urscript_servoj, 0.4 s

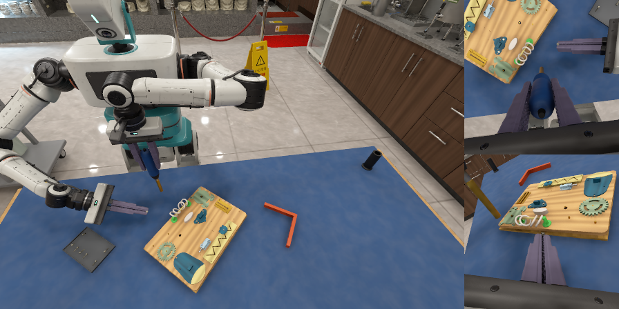R joints 44 50 -77 105 -64 30 -37, 401 -7 70, 9 89 -45, 81 -32 -48, 2. L joints 103 26 -84 113 -74 96 91, 353 60 263, 0 0 -100, 2 -100 0, 32. Torso joints 355. Base. Camera 801 238 768, -67 12 -73, 15 99 2
servoj([0.7727, 0.8718, -1.3381, 1.8373, -1.1223, 0.5152, -0.6469]) # right
rq_move(252) # right
servoj([1.7974, 0.4461, -1.4661, 1.9796, -1.3001, 1.6711, 1.5832]) # left
rq_move(190) # left
set_torso([0.355])
set_base([0.000, 0.000, 0.0000])

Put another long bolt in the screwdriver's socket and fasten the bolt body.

servoj([0.3448, 0.6989, -0.9808, 1.7644, -0.9004, 0.6161, -1.5661]) # right
rq_move(255) # right
servoj([1.7984, 0.4464, -1.4646, 1.9795, -1.2986, 1.6719, 1.5832]) # left
rq_move(210) # left
set_base([0.000, 0.000, -0.0003])
